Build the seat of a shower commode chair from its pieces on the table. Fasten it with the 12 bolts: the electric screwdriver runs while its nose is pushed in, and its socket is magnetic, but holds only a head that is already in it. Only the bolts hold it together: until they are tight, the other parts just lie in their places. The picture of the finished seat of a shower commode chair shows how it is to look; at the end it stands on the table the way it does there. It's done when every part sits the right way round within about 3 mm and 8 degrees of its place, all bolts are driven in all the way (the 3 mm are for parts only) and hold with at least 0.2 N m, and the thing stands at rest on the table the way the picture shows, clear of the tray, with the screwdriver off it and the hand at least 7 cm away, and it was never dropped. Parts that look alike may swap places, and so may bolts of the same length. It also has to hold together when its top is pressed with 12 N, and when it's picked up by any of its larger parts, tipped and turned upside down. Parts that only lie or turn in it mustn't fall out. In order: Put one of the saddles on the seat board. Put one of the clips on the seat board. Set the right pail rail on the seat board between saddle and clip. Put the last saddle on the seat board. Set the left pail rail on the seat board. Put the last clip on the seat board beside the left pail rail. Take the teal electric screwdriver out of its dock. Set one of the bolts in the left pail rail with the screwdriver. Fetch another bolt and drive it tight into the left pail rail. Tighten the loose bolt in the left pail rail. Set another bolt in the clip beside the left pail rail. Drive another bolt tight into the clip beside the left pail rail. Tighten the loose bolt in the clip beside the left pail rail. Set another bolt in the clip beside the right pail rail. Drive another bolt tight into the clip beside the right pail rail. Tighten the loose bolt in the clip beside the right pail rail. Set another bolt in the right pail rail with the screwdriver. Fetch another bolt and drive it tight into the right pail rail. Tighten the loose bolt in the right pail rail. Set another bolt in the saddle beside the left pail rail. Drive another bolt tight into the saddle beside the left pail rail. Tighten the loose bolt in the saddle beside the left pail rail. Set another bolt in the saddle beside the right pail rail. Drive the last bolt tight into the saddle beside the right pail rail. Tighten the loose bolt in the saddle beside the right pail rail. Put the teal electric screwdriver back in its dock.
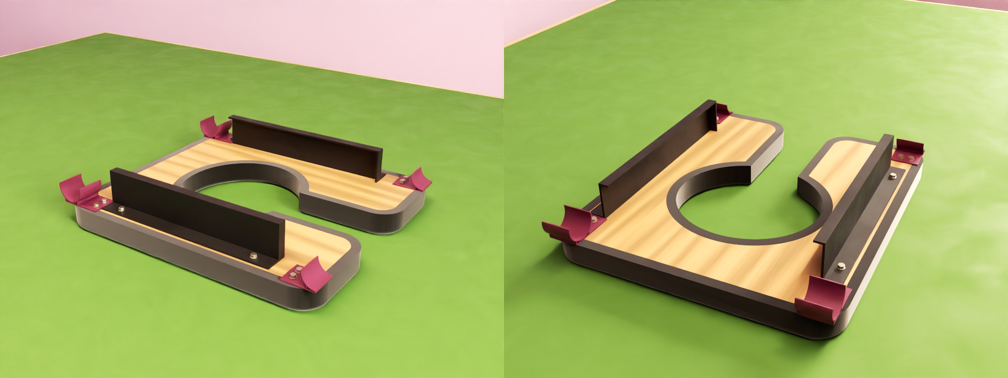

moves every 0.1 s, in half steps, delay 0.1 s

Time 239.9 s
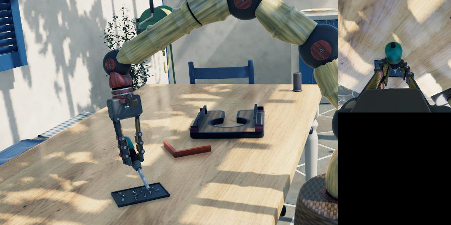C515 R461625595508598483590500544030e548515577

R503504503
hold
hold
hold
hold
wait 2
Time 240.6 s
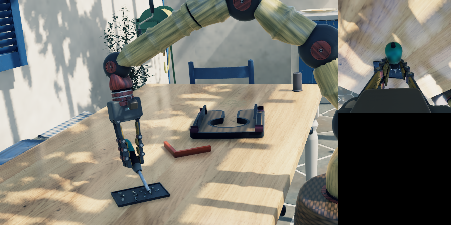C515 R461627595508598483590500544030e547516577

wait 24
R503494500499496504500
R506492500495492514500
R508492500492488520500
R508490500488486522500
R507490498491490516500
R506494497495496509500
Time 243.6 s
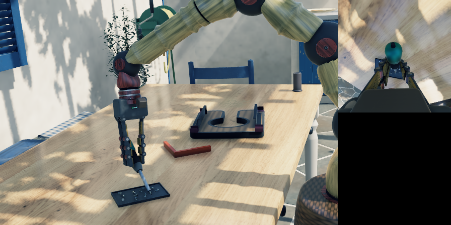C515 R462626595498598478585513551030e553513577

R504496496
R505496494
R504494496
R504496496
R504498498
